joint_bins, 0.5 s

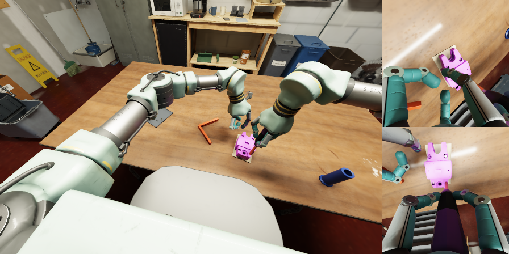R joints 99 44 -94 121 -118 106 -3, 418 -184 159, 1 1 -100, -70 -72 -1, 26, tips 0 -19 145, 20 12 145, -18 9 144. L joints 85 1 -92 64 -98 80 -59, 531 -140 92, -11 -41 -90, -7 -90 42, 9, tips 0 0 147, 16 -9 109, -16 -10 108. Torso joints 294. Base. Camera 96 17 564, 62 14 -78, 22 -98 0

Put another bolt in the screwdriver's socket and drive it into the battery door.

128 128 128 128 128 128 128 19 128 128 128 128 128 128 128 128 128 128 128 128 128 128 128 128 16 128 128 128 128 128 128 128 128 128 128 128 128 128
